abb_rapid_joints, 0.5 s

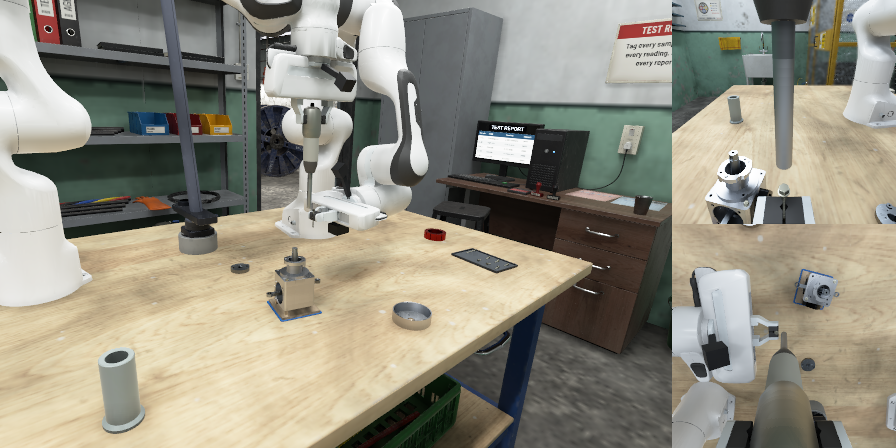R joints 7 -2 49 115 2 67 55, 366 95 368, 0 0 -100, 0 -100 0, 37. L joints -11 13 18 158 96 82 9, 364 117 163, 0 -100 -6, -100 0 0, 2. Camera 1004 -402 389, -71 64 -28, 66 75 5
T_ROB_R: MoveAbsJ [6.6,-2.1,48.9,114.8,1.9,66.6,54.7], vmax, fine, tool0;
T_ROB_R: g_MoveTo 37.4;
T_ROB_L: MoveAbsJ [-10.6,12.8,18.1,158.1,95.6,81.9,9.4], vmax, fine, tool0;
T_ROB_L: g_MoveTo 1.6;

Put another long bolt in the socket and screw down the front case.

T_ROB_R: MoveAbsJ [6.6,-2.2,48.9,114.7,1.9,66.7,54.7], vmax, fine, tool0;
T_ROB_R: g_MoveTo 0.0;
T_ROB_L: MoveAbsJ [-10.0,12.6,18.7,158.1,96.9,81.6,9.5], vmax, fine, tool0;
T_ROB_L: g_MoveTo 4.3;
